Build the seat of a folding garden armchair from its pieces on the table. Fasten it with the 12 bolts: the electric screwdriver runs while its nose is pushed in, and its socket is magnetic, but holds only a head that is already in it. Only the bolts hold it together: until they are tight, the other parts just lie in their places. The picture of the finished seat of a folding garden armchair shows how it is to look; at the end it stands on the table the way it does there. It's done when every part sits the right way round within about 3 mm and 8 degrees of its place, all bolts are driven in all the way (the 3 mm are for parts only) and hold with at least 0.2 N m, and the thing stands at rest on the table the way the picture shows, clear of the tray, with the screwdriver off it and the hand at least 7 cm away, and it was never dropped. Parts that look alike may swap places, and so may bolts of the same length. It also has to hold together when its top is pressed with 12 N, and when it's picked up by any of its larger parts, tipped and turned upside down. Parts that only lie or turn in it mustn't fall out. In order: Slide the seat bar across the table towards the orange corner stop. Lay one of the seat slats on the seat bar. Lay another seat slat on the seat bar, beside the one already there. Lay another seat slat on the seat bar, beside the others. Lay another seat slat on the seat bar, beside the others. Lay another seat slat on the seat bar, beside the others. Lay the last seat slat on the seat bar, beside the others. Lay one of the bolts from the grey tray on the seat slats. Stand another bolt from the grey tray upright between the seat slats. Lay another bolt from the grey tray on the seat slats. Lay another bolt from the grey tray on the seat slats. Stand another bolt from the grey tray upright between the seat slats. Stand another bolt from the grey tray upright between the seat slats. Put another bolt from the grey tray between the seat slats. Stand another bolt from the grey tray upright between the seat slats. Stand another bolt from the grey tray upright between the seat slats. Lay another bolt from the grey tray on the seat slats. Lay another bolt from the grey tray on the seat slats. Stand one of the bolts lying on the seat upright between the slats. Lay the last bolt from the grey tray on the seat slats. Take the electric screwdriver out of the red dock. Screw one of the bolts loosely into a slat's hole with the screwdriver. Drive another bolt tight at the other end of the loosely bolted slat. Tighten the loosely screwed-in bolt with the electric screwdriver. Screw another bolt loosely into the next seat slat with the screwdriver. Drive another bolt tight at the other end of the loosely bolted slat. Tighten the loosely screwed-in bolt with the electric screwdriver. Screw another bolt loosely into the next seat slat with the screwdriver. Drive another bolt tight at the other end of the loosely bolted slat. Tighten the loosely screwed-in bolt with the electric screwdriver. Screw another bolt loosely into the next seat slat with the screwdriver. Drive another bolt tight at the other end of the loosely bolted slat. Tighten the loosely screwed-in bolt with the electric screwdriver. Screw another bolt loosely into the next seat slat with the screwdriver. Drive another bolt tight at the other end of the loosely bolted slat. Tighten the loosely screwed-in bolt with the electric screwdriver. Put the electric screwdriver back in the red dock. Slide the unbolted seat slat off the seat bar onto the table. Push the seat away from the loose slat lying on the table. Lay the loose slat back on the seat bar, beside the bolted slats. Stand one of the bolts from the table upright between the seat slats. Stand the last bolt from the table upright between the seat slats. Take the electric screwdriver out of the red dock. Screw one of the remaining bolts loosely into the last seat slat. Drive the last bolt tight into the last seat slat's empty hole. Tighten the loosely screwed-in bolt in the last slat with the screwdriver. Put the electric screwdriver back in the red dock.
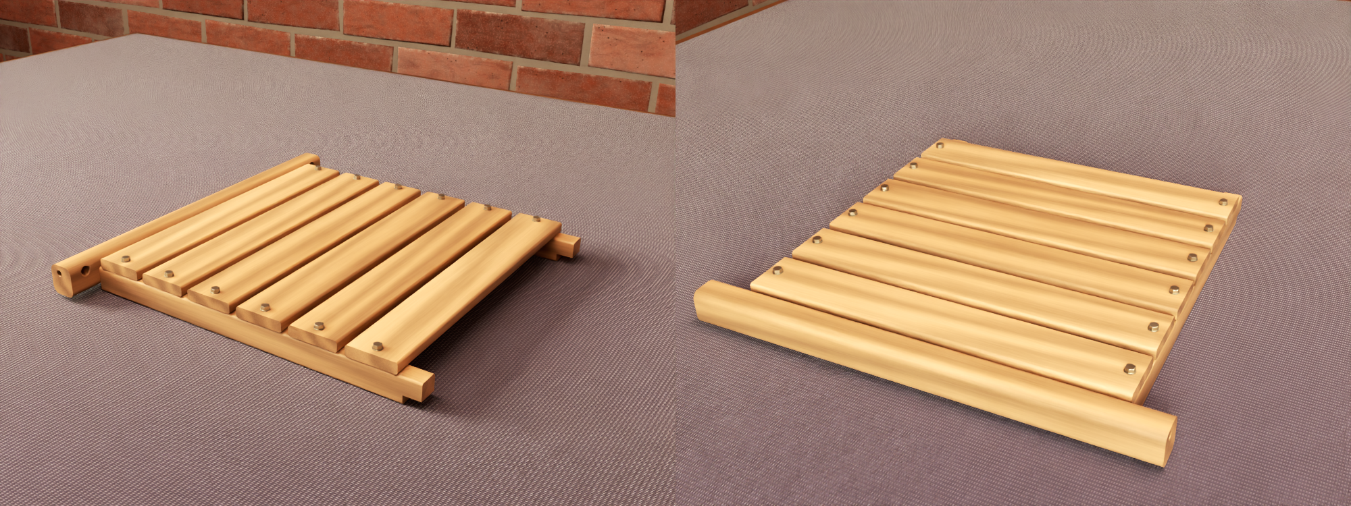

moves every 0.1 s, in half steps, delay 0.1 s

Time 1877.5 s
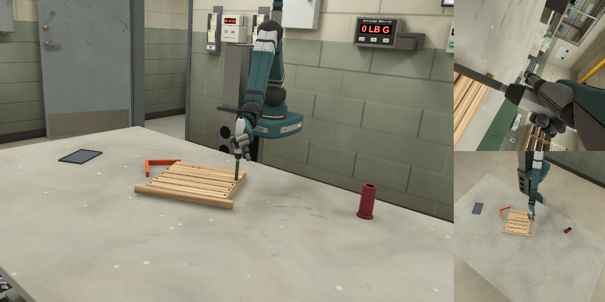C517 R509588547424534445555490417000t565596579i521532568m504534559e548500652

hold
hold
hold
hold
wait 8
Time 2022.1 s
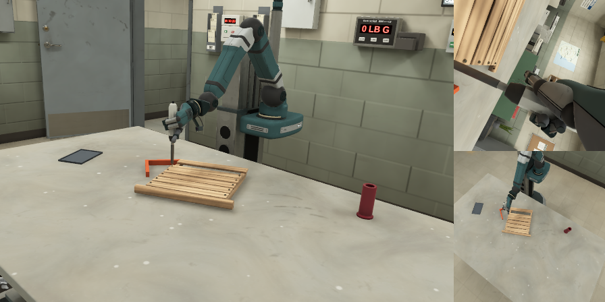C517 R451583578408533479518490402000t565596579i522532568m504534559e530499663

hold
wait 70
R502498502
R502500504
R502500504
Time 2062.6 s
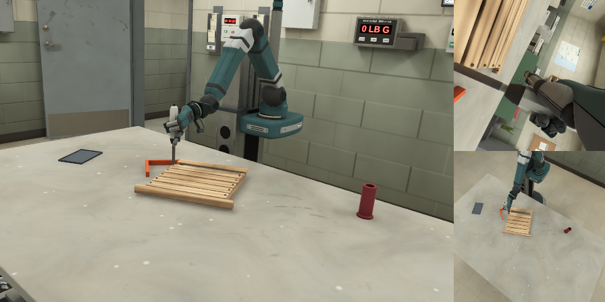C517 R452586580408534480518490402000t565596579i521532568m504534558e530500662

hold
hold
hold
hold
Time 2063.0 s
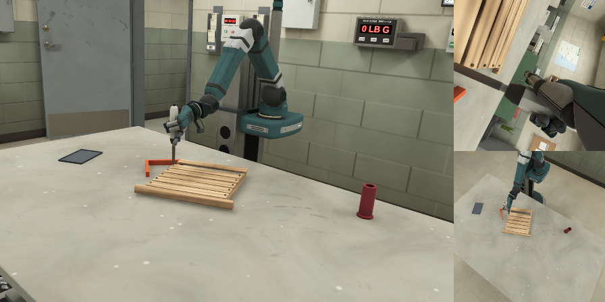C517 R452586580408534480518490402000t565596579i521532568m504534558e530500662

hold
R500508502
hold
hold
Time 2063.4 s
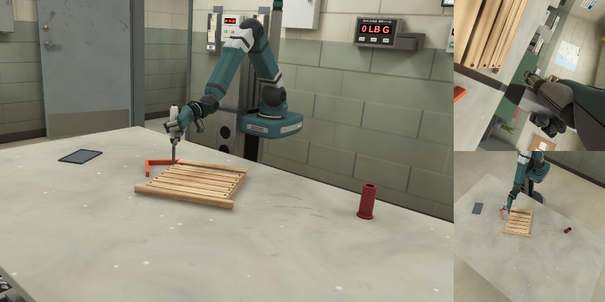C517 R452586580408534480518490402000t565596579i521532568m504534558e530500662

R498510500
hold
hold
hold
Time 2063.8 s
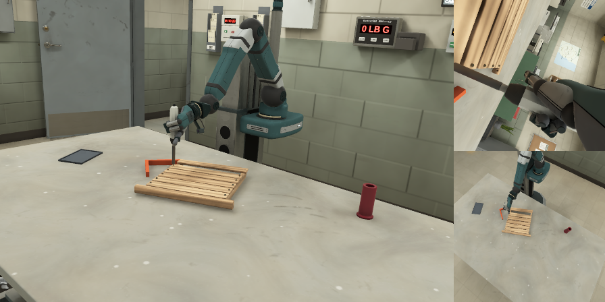C517 R452586580408534479518490402000t565596579i521532568m504534558e530500662

hold
hold
hold
hold
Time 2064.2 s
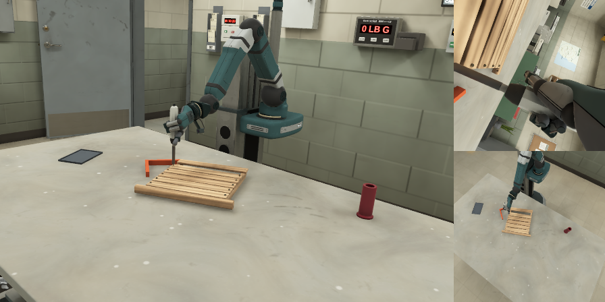C517 R452586580408534479518490402000t565596579i521532568m504534558e530500662

hold
hold
hold
hold
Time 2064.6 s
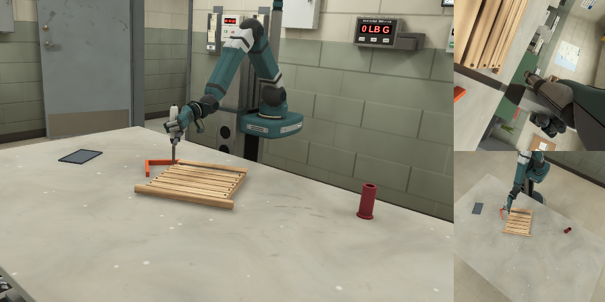C517 R452586580408534479518490402000t565596579i521532568m504534558e530500662

hold
R498508502
hold
hold
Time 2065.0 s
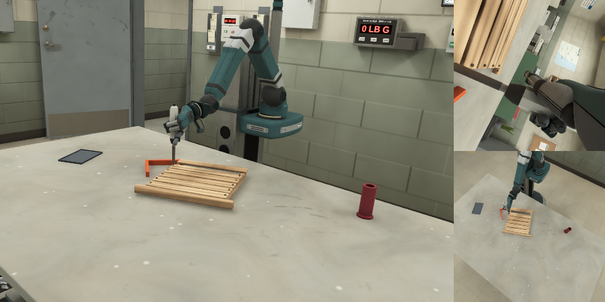C517 R452586580408534480518490402000t565596579i521532568m504534558e530500662

hold
hold
R500510502
hold
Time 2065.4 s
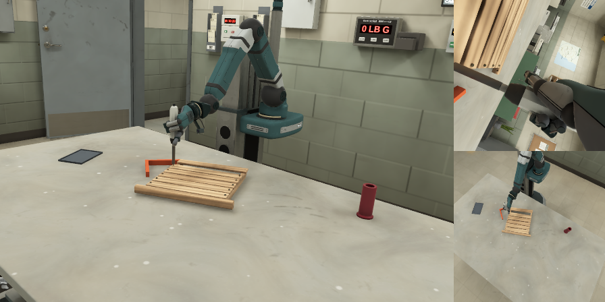C517 R452586580408534480518490402000t565596579i521532568m504534558e530500662

hold
R498508500
hold
hold
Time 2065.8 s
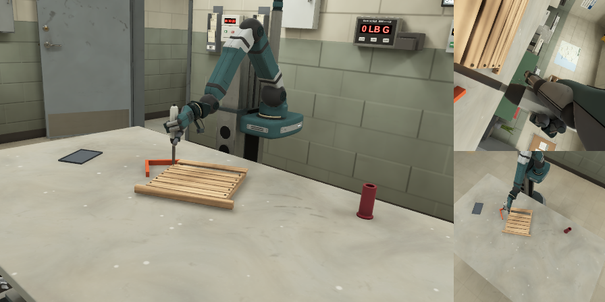C517 R452586580408534480518490402000t565596579i521532568m504534558e530500662

hold
hold
hold
hold
